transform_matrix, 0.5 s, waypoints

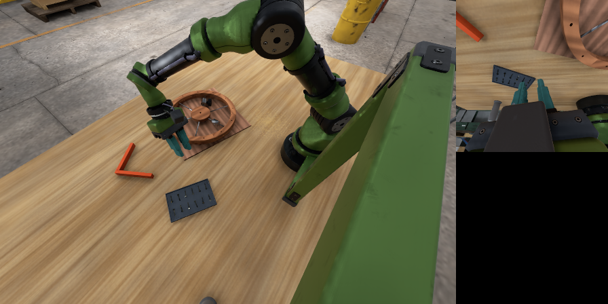R 317 299 105, -39 9 -92, 6 -99 -12, 24. Camera 23 444 534, 34 -44 -83, -79 -61 0
matrix: 0.917 0.061 -0.394 0.317 0.104 -0.991 0.088 0.299 -0.385 -0.122 -0.915 0.105; gripper: 0.024

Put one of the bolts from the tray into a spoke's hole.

matrix: 0.721 -0.341 -0.604 0.278 -0.215 -0.938 0.273 0.373 -0.659 -0.067 -0.749 0.093
